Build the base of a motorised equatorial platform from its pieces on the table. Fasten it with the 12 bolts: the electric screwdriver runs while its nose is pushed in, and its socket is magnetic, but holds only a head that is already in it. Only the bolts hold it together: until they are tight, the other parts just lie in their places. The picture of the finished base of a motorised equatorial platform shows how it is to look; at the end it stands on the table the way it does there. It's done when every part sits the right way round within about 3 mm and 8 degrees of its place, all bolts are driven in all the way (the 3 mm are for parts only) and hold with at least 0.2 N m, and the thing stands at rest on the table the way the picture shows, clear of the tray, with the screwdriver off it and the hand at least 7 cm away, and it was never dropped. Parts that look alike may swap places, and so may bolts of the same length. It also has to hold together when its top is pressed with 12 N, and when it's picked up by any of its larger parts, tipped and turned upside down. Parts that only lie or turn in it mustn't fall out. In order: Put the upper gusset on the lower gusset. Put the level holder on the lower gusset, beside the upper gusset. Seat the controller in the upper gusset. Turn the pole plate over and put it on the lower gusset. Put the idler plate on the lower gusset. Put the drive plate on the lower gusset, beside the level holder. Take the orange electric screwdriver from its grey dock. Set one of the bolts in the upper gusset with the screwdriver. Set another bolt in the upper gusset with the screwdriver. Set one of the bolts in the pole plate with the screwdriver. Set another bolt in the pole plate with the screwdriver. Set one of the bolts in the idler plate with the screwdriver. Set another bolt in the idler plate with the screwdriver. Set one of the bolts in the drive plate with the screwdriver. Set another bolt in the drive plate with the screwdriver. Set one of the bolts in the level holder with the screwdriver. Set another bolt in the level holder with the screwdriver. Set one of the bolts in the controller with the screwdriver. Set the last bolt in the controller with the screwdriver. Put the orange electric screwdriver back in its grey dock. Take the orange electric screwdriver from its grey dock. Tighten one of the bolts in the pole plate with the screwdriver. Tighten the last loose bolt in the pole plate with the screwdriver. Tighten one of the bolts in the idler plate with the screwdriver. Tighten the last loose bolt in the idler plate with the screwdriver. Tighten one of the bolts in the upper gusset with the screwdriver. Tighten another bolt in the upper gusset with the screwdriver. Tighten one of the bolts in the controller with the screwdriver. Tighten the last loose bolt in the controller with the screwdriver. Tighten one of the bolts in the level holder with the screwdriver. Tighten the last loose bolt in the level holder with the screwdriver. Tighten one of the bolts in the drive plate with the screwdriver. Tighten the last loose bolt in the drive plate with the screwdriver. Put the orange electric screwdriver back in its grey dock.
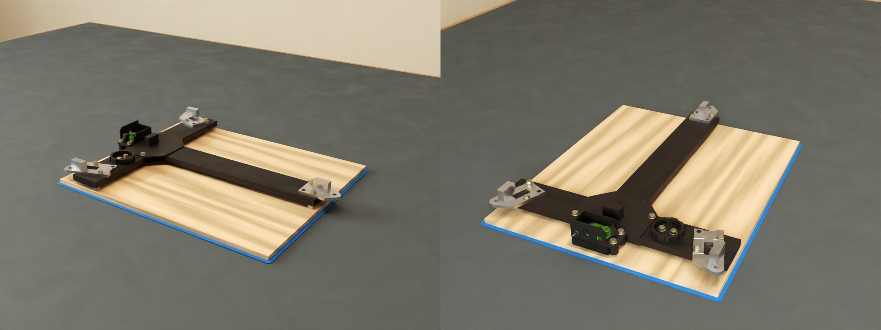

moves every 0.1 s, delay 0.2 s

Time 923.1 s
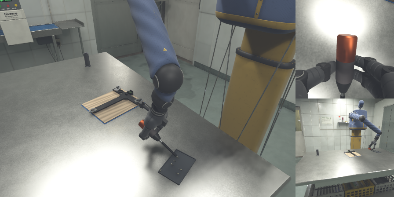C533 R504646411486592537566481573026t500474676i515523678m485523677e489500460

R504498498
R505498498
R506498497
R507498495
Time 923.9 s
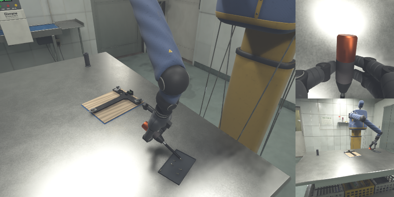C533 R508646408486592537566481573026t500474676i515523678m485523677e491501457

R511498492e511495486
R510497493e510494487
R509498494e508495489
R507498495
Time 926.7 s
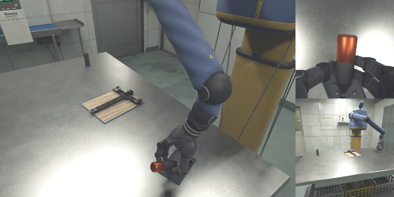C533 R517646367461592499456482588026t500474676i515523678m485523677e507502441

hold
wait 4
R502498501
hold
R502498502
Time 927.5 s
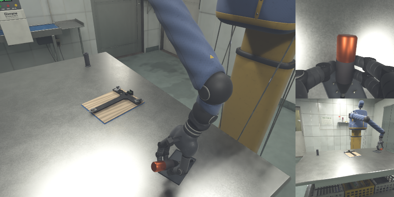C533 R517647367461592500456482588026t500474676i515523678m485523677e506502442

R503498502
hold
hold
R503498501
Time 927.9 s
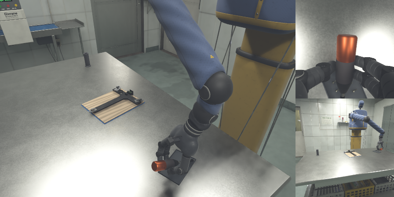C533 R518647368461592500456482588026t500474676i515523678m485523677e506502442

hold
R503498501
R503498501
hold
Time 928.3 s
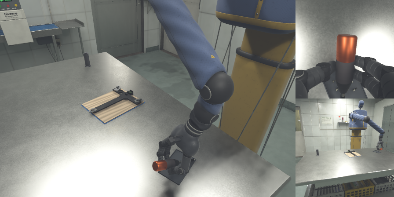C533 R518647368461592500456482588026t500474676i515523678m485523677e506502442

R501498500
hold
hold
hold
Rt500519493
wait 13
R501496500
R500495500
R498494500
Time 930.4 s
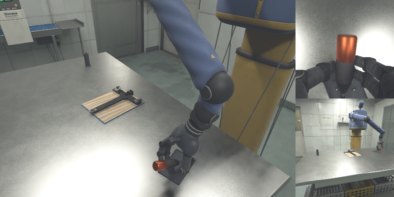C533 R519647368461592500456482588026t500474676i515523678m485523677e506502442

R495494499
R492494498
R491494498
R493495499
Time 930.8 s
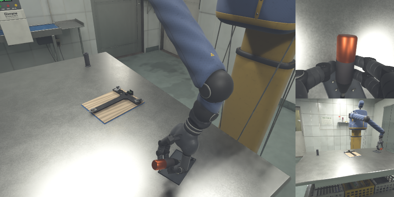C533 R517645368461592499456482588026t500474676i515523678m485523677e505500442

R496497500
hold
hold
hold
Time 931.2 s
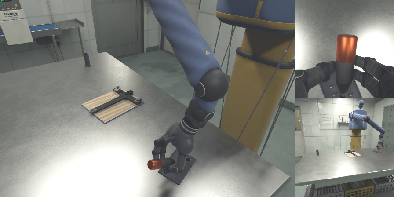C533 R514644367461592499456482588026t500474676i515523678m485523677e504500443

hold
hold
hold
hold
hold
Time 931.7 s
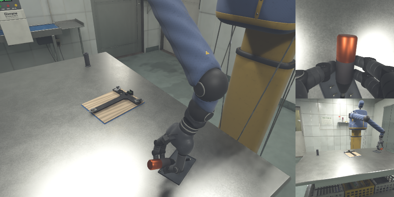C533 R514644367461592499456482588026t500474676i515523678m485523677e504500443

hold
hold
hold
hold
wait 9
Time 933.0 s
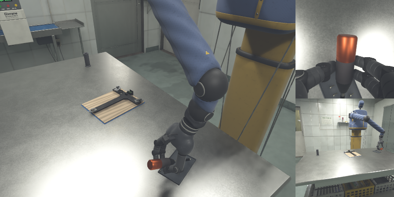C533 R514644367461592499456482588026t500474676i515523678m485523677e504500443

hold
hold
hold
hold
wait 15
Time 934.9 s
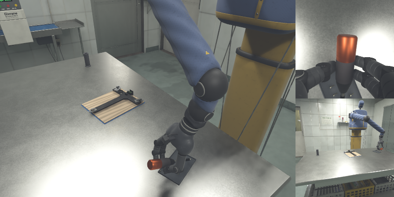C533 R514644367461592499456482588026t500474676i515523678m485523677e504500443

hold
hold
hold
hold
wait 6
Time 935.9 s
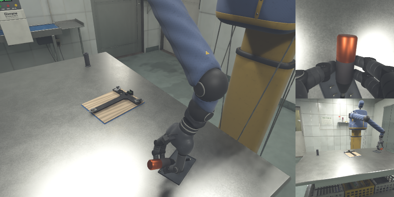C533 R514644367461592499456482588026t500474676i515523678m485523677e504500443

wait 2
R501496500
R501493500
R501488501
R501482501
R500477503498503500500
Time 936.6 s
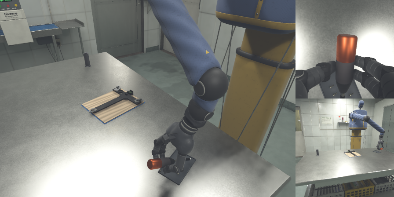C533 R514643367461592499456482588026t500474676i515523678m485523677e504499443

R498474507496507500500
R493475515492513500500
R489478523486520500500
R487482532481527499500
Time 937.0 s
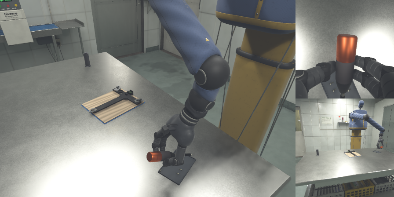C533 R513633369461592498463486592026t500474676i515523678m485523677e497492448

R485488539477532498500
R485493543475535497500
R486495545474537496500
R487496546473537494500
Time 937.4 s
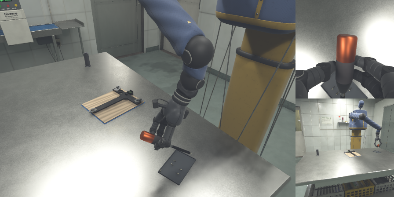C533 R507627382459591488498512599026t500474676i515523678m485523677e484492464

R487496545473536493500e471518572
R487496544473534492500e475510569
R488494541473532491500
R489495539474531490500e483514580
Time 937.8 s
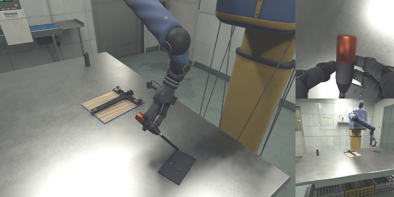C533 R500625404456586474556549567026t500475676i515523678m485524677e467501500

R489495538475529489500
R490496535476527489500
R490497534477525488500e495504579
R491496531478522488500
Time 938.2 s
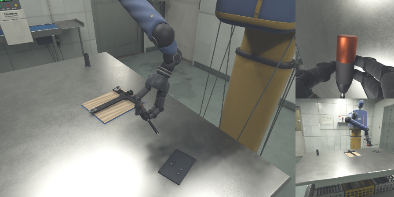C533 R495624419454581464582554519026t500475676i515523678m485524677e463506526

R492496529479520489500
R493495528479519488500
R492495528479519487500e507497556
R491496529477520487500
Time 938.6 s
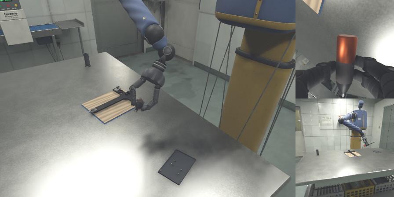C533 R490623433453576455588538472026t500475676i515523678m485524677e463508556

R489496533474523484500
R487494539470525481500e523508567
R486493540468525479500
R486493540468524478500e526502561
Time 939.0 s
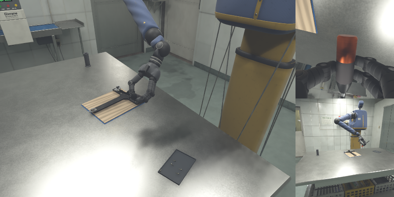C533 R485621448453569445573496432026t500475676i515523678m485523677e470510588

R486493540468523477500
R486492540468522475500e525493551
R486492540469521474500
R486492540469520473500
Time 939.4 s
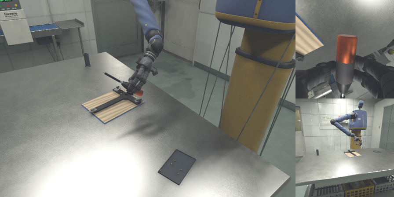C533 R479619464452558434540448424026t500475676i515523678m485523677e479510607

R485492540469518472500e522488536
R485492540469517472500
R486492540469516471500
R486493541469514470500e517490524
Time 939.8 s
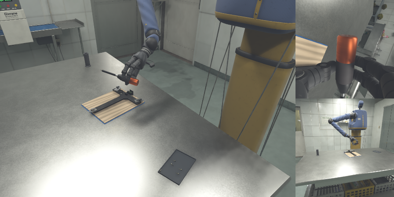C533 R472615482452545425489412454026t500474676i515523678m485523677e489505626

R486492541470513470500
R485492541471511470500
R485491541472509470500
R485491541472508470500e509494511
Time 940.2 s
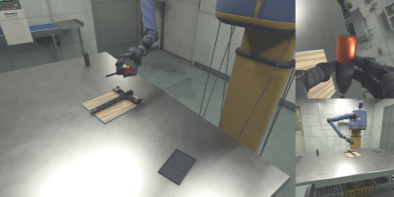C533 R465612500452531418442418503026t500474676i515523678m485523677e496500637

R485494539473507471500
R486499537475506472500
R489505531479505476500
R492509523484504482500
